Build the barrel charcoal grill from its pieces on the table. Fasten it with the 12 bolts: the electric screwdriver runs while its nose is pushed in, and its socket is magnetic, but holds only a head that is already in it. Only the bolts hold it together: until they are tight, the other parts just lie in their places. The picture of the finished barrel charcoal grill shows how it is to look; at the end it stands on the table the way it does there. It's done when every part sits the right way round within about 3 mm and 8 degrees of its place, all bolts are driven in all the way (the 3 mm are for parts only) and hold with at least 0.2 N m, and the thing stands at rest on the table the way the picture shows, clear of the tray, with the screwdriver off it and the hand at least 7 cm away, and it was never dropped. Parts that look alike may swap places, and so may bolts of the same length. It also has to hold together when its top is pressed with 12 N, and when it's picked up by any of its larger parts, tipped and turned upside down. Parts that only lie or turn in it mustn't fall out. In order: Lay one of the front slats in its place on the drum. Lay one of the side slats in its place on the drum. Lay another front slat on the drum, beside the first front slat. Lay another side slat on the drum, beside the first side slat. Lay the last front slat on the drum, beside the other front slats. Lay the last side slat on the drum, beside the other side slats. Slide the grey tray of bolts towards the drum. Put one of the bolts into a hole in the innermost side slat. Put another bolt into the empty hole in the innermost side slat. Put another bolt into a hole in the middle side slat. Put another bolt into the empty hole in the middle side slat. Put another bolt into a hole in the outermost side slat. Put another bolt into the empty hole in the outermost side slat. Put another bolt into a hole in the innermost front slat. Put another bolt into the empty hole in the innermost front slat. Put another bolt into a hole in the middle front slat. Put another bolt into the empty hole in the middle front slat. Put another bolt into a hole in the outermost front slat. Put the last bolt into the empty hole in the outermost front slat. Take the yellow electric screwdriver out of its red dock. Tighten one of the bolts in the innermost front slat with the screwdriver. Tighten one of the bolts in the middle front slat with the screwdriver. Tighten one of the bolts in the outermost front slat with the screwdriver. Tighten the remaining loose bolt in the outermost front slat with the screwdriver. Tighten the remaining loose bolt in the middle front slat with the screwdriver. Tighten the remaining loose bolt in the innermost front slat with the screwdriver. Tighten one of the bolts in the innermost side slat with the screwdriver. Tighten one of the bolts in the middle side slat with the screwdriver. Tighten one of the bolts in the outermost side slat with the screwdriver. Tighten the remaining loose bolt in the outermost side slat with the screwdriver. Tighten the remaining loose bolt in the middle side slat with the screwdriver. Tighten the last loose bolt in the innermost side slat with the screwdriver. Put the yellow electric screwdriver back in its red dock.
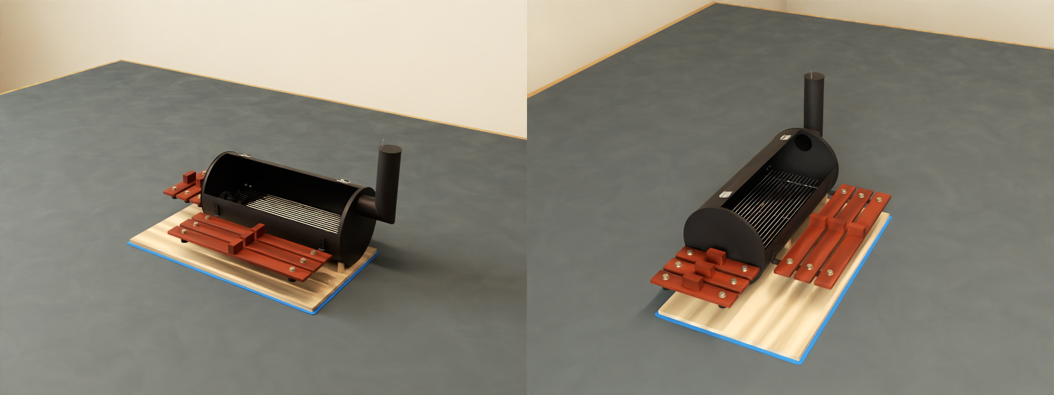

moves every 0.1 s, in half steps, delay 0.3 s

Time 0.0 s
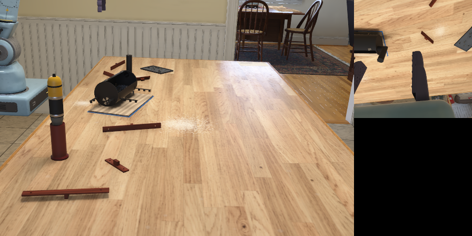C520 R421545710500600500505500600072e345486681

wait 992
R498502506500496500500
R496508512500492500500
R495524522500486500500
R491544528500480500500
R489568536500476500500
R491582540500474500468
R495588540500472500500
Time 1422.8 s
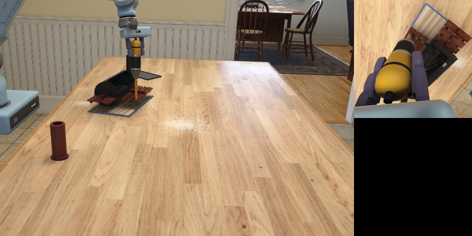C520 R460574608513596476413500452036e376501618

hold
hold
hold
hold
hold
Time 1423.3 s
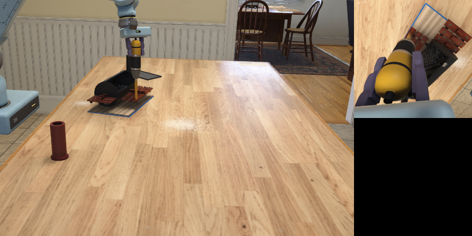C520 R460574608513596476412500452036e376501618

hold
hold
hold
hold
hold
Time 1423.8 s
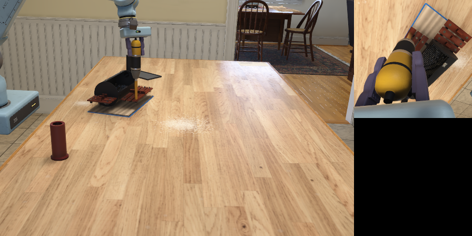C520 R460574608513596476412500452036e376501618

hold
hold
hold
hold
hold
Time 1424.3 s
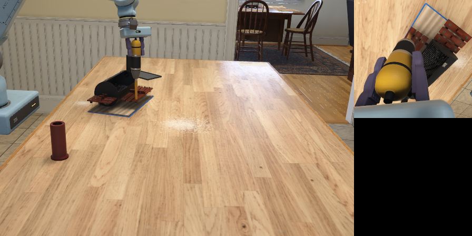C520 R460574608513596476412500452036e376501618

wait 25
R500510500
R500506500
R502496500
R502486500
R502472508
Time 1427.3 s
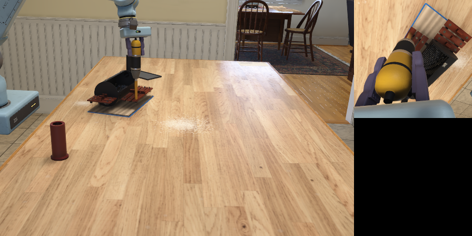C520 R460574608513596476412500452036e376501618

R503454518
R507450536
R514456552502500500500
R518466569
R523478583
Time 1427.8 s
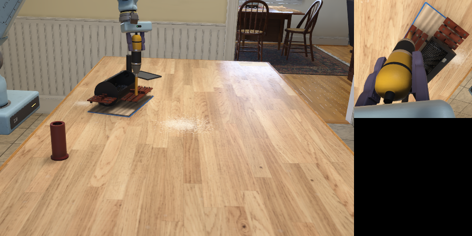C520 R461567611512596476412499453036e375500620

R525490589
R525496587
R523502579
R518508565
R512510546
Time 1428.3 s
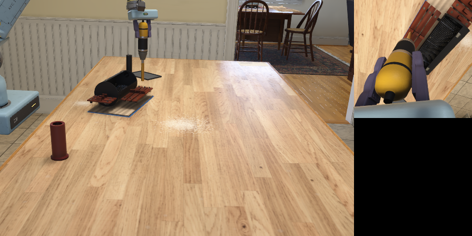C520 R467561631512597477412500453036e382504629

R507508528
R504504512
R502500504
hold
hold
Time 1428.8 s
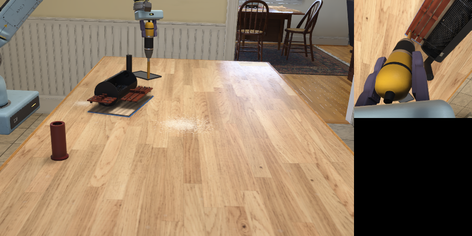C520 R470563645512596477412500452036e386508635

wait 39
R498500500
R498508498500500498500
R496518496500500496500
R492528494500500492500
R490530496502500490500
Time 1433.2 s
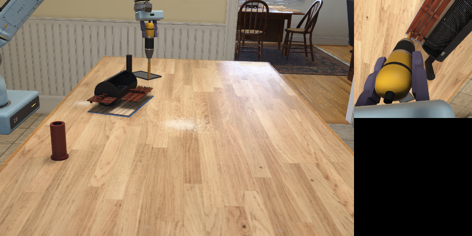C520 R471563645512597477412500452036e386508635

R490524500502500492500
R494514500e496494490
hold
hold
hold
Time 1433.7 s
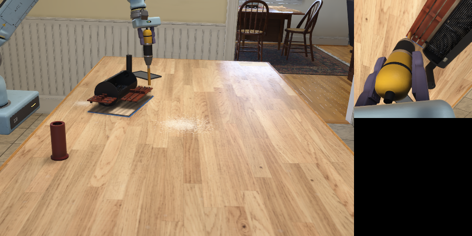C520 R469571644518596477412505453036e383505633

hold
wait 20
R498502500
R498508500
R500512500
R500514500
